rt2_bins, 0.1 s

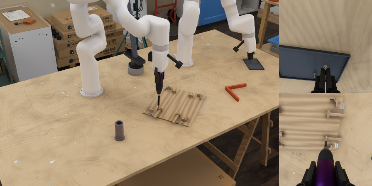R 420 -123 209, 0 1 -100, 59 -81 -1, 35. L 284 699 48, 10 24 -97, -93 37 -1, 2. Camera 1516 -924 983, -71 45 -54, 53 85 0

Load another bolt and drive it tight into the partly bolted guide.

0 128 128 127 128 128 128 254 139 119 133 123 126 133 255
